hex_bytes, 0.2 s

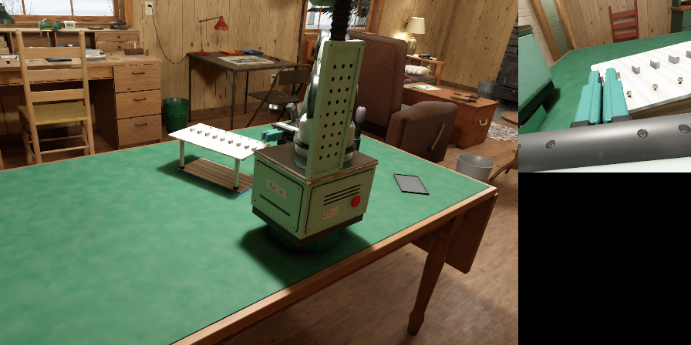R 62 467 1284, -69 -6 -72, -72 1 69, 6. Camera 1392, 3 42 90, 100 -8 0

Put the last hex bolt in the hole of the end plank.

7D68017FE800800800FF8
